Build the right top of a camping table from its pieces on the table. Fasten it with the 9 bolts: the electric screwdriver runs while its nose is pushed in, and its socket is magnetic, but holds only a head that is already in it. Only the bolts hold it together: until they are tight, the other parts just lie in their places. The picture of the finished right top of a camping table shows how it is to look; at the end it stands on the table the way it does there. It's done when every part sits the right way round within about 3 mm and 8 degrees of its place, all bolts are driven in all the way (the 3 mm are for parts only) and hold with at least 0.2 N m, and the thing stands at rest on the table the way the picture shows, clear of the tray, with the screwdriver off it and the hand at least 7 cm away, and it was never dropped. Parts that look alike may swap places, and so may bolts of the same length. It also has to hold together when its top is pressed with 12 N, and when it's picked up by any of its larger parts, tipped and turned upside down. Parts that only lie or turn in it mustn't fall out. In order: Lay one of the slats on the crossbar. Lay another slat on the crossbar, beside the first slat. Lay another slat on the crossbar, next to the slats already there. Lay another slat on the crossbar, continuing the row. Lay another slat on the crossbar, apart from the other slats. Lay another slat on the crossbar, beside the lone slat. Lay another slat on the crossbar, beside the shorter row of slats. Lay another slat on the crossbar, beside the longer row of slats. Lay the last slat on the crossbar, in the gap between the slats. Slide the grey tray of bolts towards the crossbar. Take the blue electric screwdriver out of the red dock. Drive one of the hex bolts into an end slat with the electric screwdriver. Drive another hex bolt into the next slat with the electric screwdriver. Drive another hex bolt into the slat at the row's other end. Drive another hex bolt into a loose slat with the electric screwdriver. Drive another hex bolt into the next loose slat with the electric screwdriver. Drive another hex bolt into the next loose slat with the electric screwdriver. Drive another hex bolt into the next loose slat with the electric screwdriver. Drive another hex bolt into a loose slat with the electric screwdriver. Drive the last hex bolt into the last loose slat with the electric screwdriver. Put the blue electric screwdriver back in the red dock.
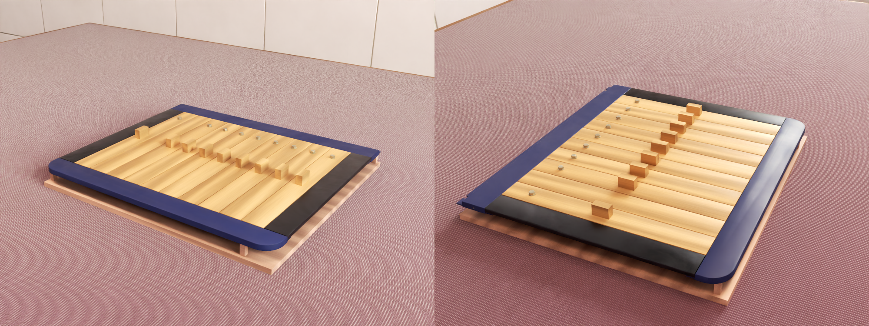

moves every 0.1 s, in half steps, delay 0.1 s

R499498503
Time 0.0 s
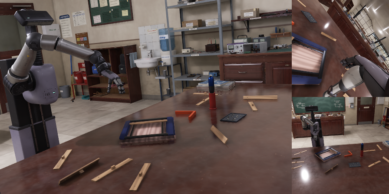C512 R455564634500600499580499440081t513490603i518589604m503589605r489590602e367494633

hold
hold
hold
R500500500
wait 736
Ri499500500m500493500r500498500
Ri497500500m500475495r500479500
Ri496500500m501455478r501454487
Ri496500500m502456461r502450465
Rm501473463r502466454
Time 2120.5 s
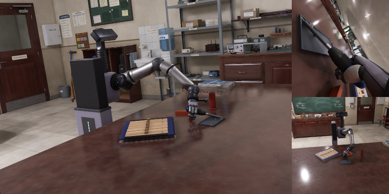C512 R557624679475592469495467406000t513541602i518548603m504536603r490546601e517551754

R500498516500512500500m500498499
R502498515500512500500
R503496517499512498500m500499500
R503496517500512500500m500500501
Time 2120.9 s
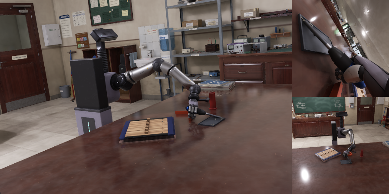C512 R557624682472592471489467406000t513541602i518548603m503535603r490546601e517552754

R503496517500512500500
R503496517500510500500
R505496516500510500500m501499499
hold
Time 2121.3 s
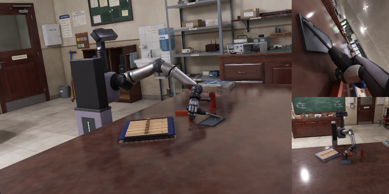C512 R558624684471591472483467407000t513541602i518548603m503536604r490546601e518554754

R503496505m500498499r500498499
R503496501m500496498r500496498
R503496498m500497498
R504498500m501500500
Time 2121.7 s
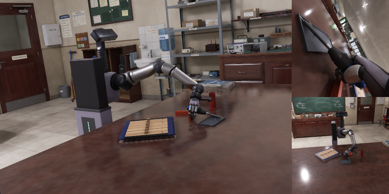C512 R558624685470591473481467408000t513541602i518548603m503535603r490548602e518555753

R504498500m500501501r500498499
R499496503m500499500r500499500
R499498503m500497498
Rm500498499
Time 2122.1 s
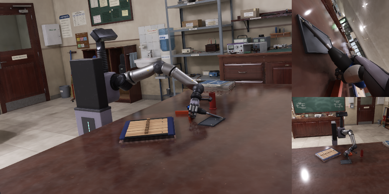C512 R559624684470591473481466408000t513541602i518548603m503536603r490546600e518555753

Rm501500500
Rm500501501r501498499
hold
Rm500497498
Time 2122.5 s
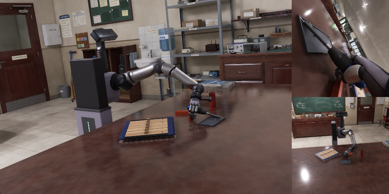C512 R559624684470591473481466408000t513541602i518548603m504536603r490546601e518555753

R498496504m500498499
R496492505m501499500
R491486505m501501501r500498499
R488478507m501500500
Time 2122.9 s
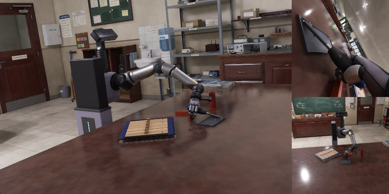C512 R558624685470591473481467408000t513541602i518548603m504536603r490547601e518554753

R483472510i499495498m500497498
R479472512m500495497r500502501
R478478510i499494498m500496498
hold
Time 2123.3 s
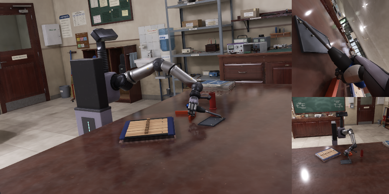C512 R557621686470591473481467408000t513541602i518548603m504536603r490545600e517551755

Rm500496498
Rm500499500
hold
R498496501499500498500
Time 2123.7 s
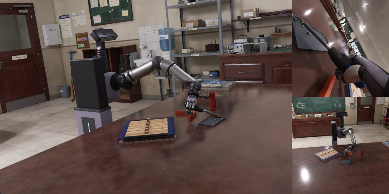C512 R555619686470591473481467408000t513541602i518548603m503535603r490547601e517549756

hold
R498496501
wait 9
Rm501499499
hold
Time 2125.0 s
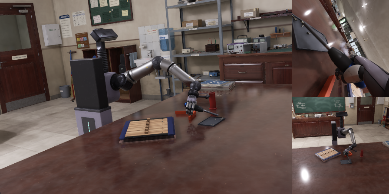C512 R555619686470591473481466408000t513541602i518548603m503536603r490547601e517549756

Rm501498499
Rm500496498
Rm500495497
Rm500496498
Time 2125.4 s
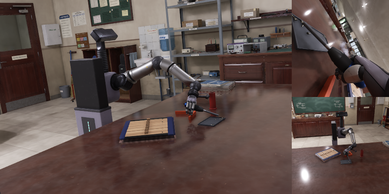C512 R555619686470591473481466408000t513541602i518548603m503535603r490547601e517549756

Rm500499500
Rm500496498
hold
Rm500497498
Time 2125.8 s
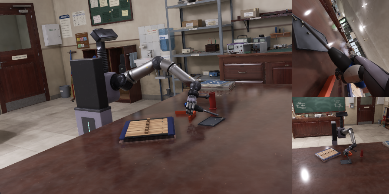C512 R555619686470591473481466408000t513541602i518548603m504535603r490547601e517549756

Rm500496497
Rm500497498
Rm500501501
Rm500499500
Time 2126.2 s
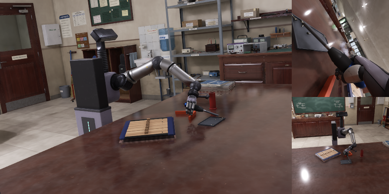C512 R555619686470591473481466408000t513541602i518548603m504535602r490547601e517549756

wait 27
Rm501498499
hold
Rm500497498
Rt498509496m500495496
